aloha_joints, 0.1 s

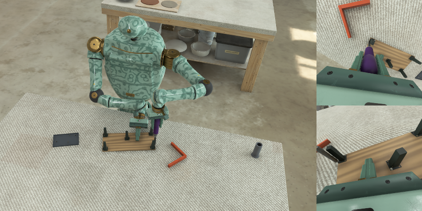R joints 50 -5 -88 88 129 101 50, 473 135 22, 84 15 -52, 17 -99 0, 0. L joints 96 52 -82 109 -131 116 45, 488 245 175, 1 0 -100, 46 -89 0, 35. Torso joints 256. Base. Camera 1794 445 1441, -76 -12 -65, -21 98 7
[1.680, 0.905, -1.430, 1.902, -2.286, 2.033, 0.794, 0.32, 0.872, -0.091, -1.537, 1.539, 2.258, 1.767, 0.880, 0.00, 0.256, 0.000, 0.000, 0.000]

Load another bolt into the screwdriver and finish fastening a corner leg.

[1.679, 0.905, -1.430, 1.900, -2.286, 2.032, 0.793, 0.23, 0.870, -0.090, -1.534, 1.532, 2.272, 1.760, 0.881, 0.00, 0.256, 0.000, 0.000, 0.000]
